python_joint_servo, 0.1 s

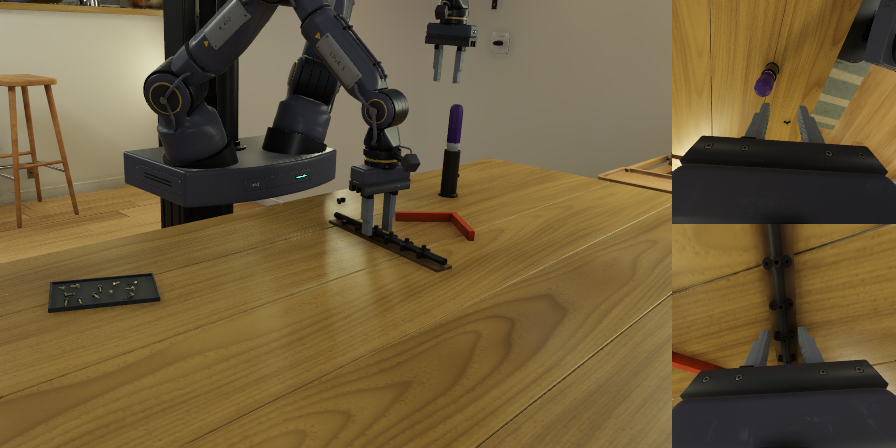R joints -31 58 -25 85 4 46 -156, 522 -64 27, -1 2 -100, -17 -98 -1, 38. L joints -33 1 -41 98 -19 79 95, 373 340 281, -1 -1 -100, -98 -18 1, 38. Torso joints 455. Base. Camera 1264 -976 397, -65 70 -30, 72 69 5
right.servo_j([-0.545, 1.005, -0.435, 1.478, 0.063, 0.811, -2.730])
right.gripper.move(0.038)
left.servo_j([-0.573, 0.020, -0.719, 1.702, -0.339, 1.384, 1.663])
left.gripper.move(0.038)
torso.move(0.455)
base.move(0.000, 0.000, 0.000)

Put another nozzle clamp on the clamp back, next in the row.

right.servo_j([-0.546, 1.001, -0.435, 1.480, 0.062, 0.812, -2.731])
right.gripper.move(0.044)
left.servo_j([-0.573, 0.020, -0.719, 1.702, -0.339, 1.385, 1.664])
